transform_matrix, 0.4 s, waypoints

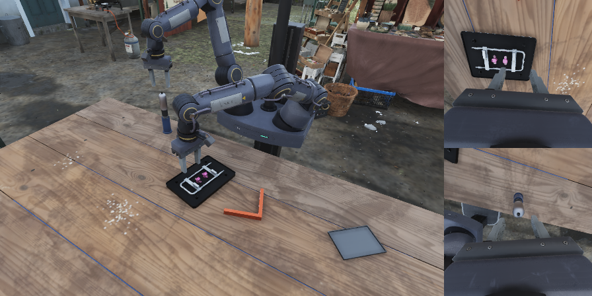R 338 -404 1019, 0 0 -100, 33 -95 -1, 56. L 607 -65 902, -1 0 -100, 97 -23 0, 53. Base. Camera 1104 316 1474, -69 -36 -63, -48 88 2
right matrix: 0.945 0.326 -0.004 0.338 0.326 -0.945 0.005 -0.404 -0.003 -0.006 -1.000 1.019; gripper: 0.056
left matrix: 0.234 0.972 -0.005 0.607 0.972 -0.234 -0.004 -0.065 -0.005 -0.004 -1.000 0.902; gripper: 0.053
base: 0.000 0.000 0.000

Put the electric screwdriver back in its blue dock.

done
